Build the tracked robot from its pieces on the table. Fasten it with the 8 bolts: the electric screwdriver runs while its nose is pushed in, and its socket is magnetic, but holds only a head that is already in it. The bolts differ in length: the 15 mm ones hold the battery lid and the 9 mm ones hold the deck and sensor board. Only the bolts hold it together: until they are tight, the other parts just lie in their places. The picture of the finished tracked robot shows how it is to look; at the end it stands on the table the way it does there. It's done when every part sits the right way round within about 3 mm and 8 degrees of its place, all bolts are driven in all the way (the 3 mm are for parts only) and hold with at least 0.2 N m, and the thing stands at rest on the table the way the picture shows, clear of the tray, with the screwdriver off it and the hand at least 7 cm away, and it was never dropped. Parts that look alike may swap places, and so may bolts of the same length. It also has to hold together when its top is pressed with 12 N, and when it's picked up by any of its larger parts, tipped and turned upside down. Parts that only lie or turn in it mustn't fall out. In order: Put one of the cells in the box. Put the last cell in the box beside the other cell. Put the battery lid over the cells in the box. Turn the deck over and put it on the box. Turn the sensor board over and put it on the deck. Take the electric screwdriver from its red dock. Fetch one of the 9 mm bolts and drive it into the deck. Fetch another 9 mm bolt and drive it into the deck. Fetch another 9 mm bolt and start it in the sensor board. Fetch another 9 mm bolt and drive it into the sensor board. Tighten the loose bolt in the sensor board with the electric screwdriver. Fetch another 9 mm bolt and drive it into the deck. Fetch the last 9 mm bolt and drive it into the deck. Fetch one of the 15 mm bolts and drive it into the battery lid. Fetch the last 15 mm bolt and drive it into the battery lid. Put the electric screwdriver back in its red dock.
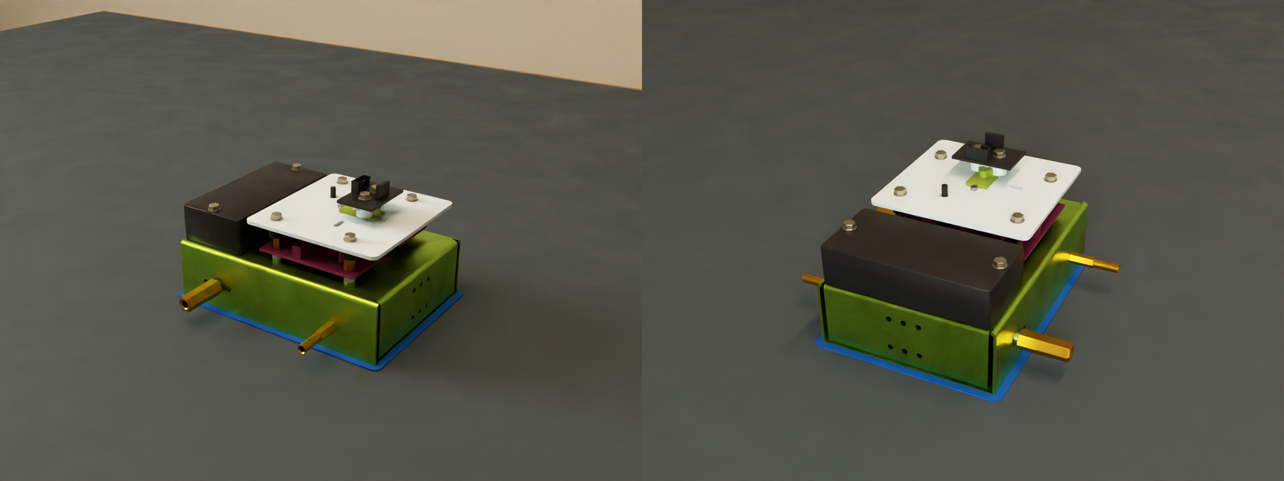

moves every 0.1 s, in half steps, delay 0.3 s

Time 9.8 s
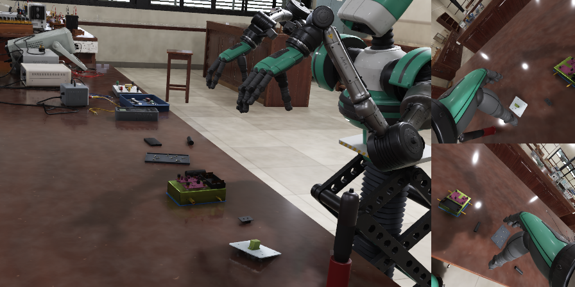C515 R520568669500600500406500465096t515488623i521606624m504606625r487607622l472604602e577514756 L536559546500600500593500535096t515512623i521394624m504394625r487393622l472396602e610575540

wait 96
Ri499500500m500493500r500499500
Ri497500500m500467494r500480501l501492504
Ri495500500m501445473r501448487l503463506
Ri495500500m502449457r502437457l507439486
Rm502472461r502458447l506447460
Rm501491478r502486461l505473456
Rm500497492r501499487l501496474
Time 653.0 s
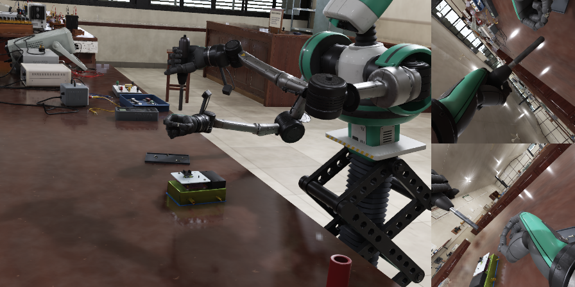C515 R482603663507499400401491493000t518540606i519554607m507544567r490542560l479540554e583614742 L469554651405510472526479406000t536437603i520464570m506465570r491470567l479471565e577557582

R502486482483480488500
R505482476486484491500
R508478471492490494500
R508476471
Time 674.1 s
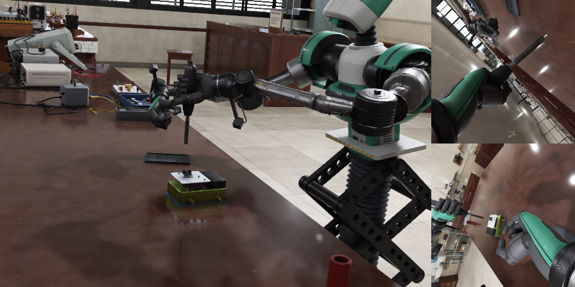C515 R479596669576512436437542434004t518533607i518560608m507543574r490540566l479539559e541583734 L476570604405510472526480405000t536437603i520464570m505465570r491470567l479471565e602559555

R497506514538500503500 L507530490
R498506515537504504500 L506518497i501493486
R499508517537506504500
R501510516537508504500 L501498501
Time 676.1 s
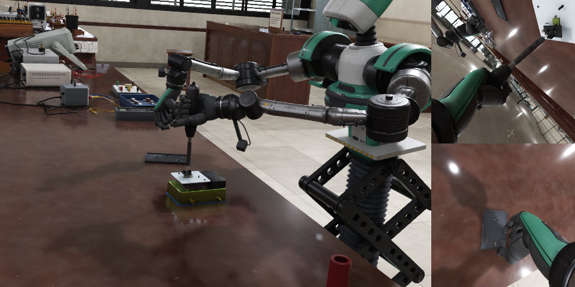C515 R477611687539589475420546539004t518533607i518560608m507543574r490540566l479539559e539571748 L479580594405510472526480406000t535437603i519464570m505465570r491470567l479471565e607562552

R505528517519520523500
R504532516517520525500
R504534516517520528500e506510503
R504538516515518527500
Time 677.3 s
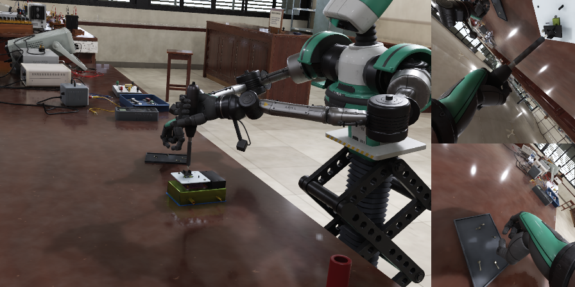C515 R476632695493600500431495573004t518533607i518560608m507543574r490540566l479539559e544578749 L479580594405510472526480406000t535437603i520464570m505465570r492470567l479471565e608562552

hold
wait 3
Li501493486
hold
hold
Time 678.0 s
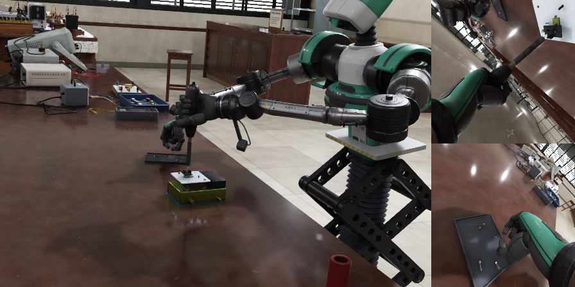C515 R476632695493600500431495573004t518533607i518560608m507543574r490540566l479539559e543578749 L479580594405510472526480406000t536437603i520464570m505465570r491470567l479471565e608562552

hold
Lr498490484
hold
hold
hold
hold
Lr499490484l499488482
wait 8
Li500493486
Ll498488483
hold
hold
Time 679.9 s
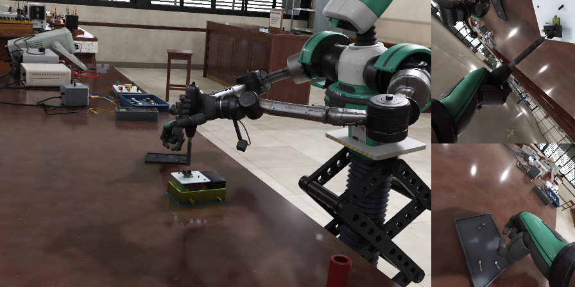C515 R476632695493600500431495573004t518533607i518560608m507543574r490540566l479539559e543578749 L479580594405510472526480406000t536437603i520464570m505465570r491470567l479471565e607562552

hold
Li501493486
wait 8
Li502493486
hold
hold
hold
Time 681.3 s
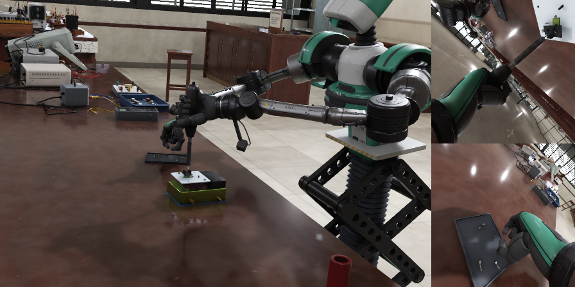C515 R476632695493600500431495573004t518533607i518560608m507543574r490540566l479539559e543578749 L479580594405510472526480406000t535437603i520464570m505465570r491470567l479471565e607562552

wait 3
Li501493486
Lm501490485
hold
hold
Lr499490484
Lm500490486
hold
hold
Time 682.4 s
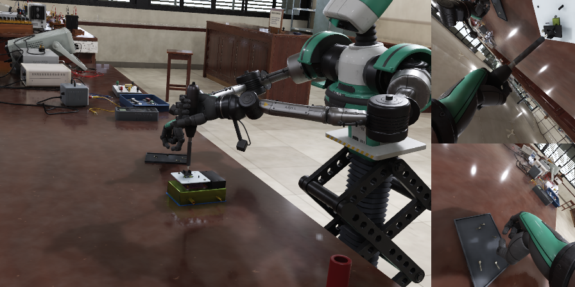C515 R476632695493600500431495573004t518533607i518560608m507543574r490540566l479539559e543578749 L479580594405510472526480406000t536437603i520464570m506465570r491470567l479471565e607562552

Ll499488482
hold
Lm499490486
Ll498488482
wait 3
L500498503501500499500
L496500504
L494504505
L496508504501500499500
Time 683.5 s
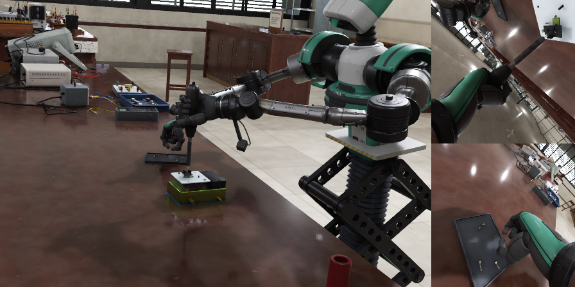C515 R476632695493600500431495573004t518533607i518560608m507543574r490540566l479539559e543578749 L479580594405510472526480406000t536437603i520464570m505465570r491470567l479471565e607562552

L497508503
L499508501
L501506501
L501504501m500490486
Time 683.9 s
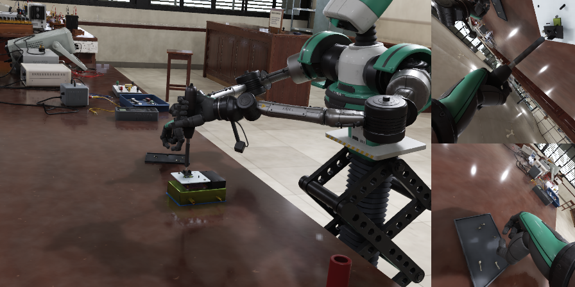C515 R476632695493600500431495573004t518533607i518560608m507543574r490540566l479539559e543578749 L478582595405511472526481405000t536437603i520464570m505465570r491470567l479471565e606562553

L501502501i500493486
L501502501
L503502503
L503504503
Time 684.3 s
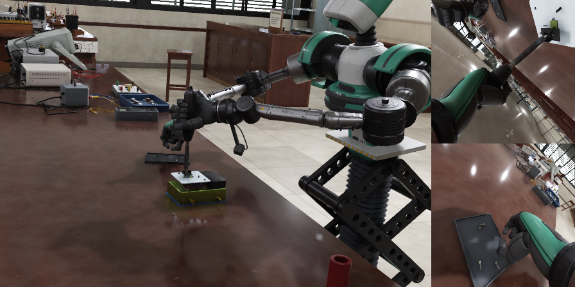C515 R476632695493600500431495573004t518533607i518560608m507543574r490540566l479539559e543578749 L477583595405510472526480405000t536437603i520464570m505465570r491470567l479471565e606564553

L501504501
L500504500i501493486
hold
L501498501
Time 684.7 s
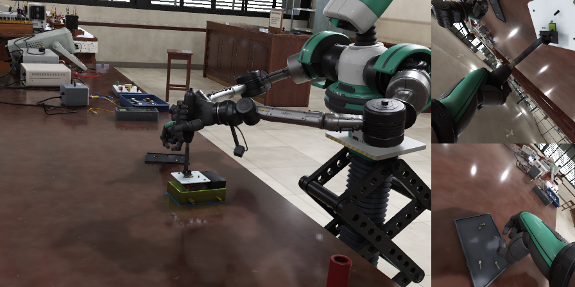C515 R476632695493600500431495573004t518533607i518560608m507543574r490540566l479539559e543578749 L478585595405511472526481405000t535437603i519464570m505465570r491470567l479471565e606565553

hold
hold
hold
hold
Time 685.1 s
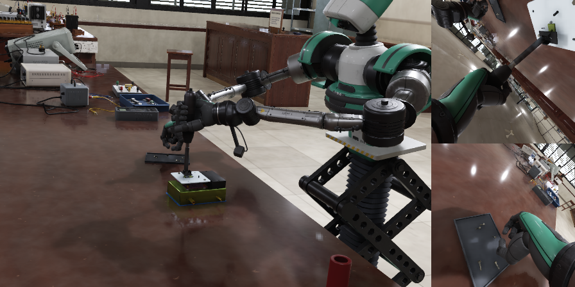C515 R476632695493600500431495573004t518533607i518560608m507543574r490540566l479539559e543578749 L478585595405511472526480405000t535437603i520464570m505465570r491470567l479471565e606565554

hold
hold
Li502493486
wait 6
L501498499
L503500497i501493486
hold
hold
L503500500
hold
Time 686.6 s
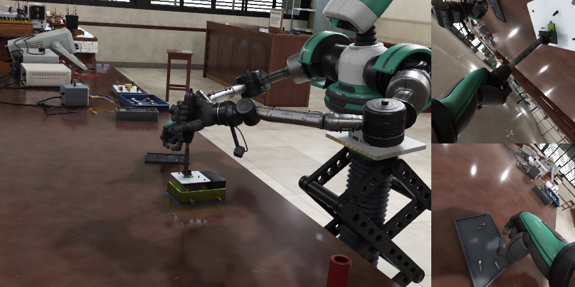C515 R476632695493600500431495573004t518533607i518560608m507543574r490540566l479539559e543578749 L478585595405511472526481405000t536437603i520464570m505465570r491470567l479471565e606565553

L503500503
L501500504
Lm501490486
L501500504
L500500503
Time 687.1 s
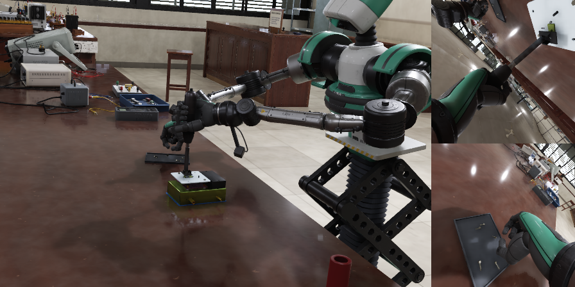C515 R476632695493600500431495573004t518533607i518560608m507543574r490540566l479539559e543578749 L478585595405510472526481405000t536437603i520464570m505465570r491470567l479471565e606565553

L500500503m500490486
L499500501
hold
L499498499
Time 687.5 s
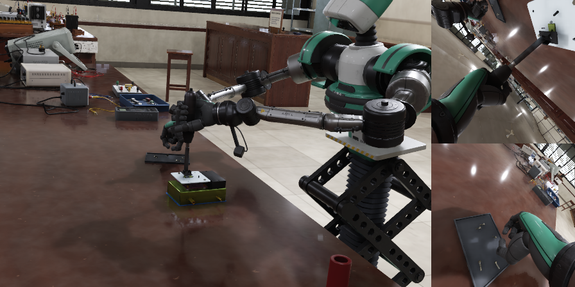C515 R476632695493600500431495573004t518533607i518560608m507543574r490540566l479539559e543578749 L478585595405510472526480405000t536437603i520464570m506465570r491470567l479471565e606565554

hold
L500498497
L503498497
hold
